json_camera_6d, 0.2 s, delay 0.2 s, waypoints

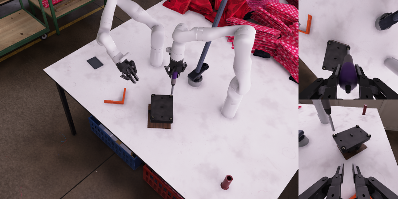R -93 -131 1862, 59 75 28, -56 64 -53, 21. L 150 -147 1742, -3 62 78, 96 -19 19, 34. Camera 1573, 3 -63 -78
{"right": {"position": [-0.093, -0.131, 1.862], "rotation": [0.580, -0.159, -0.799, -0.558, 0.637, -0.532], "gripper": 0.021}, "left": {"position": [0.150, -0.147, 1.742], "rotation": [-0.269, -0.758, 0.594, 0.963, -0.192, 0.192], "gripper": 0.034}}

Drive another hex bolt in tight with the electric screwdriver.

{"right": {"position": [-0.093, -0.130, 1.861], "rotation": [0.578, -0.160, -0.800, -0.560, 0.636, -0.532], "gripper": 0.021}, "left": {"position": [0.146, -0.144, 1.752], "rotation": [-0.269, -0.759, 0.593, 0.963, -0.192, 0.192], "gripper": 0.020}}
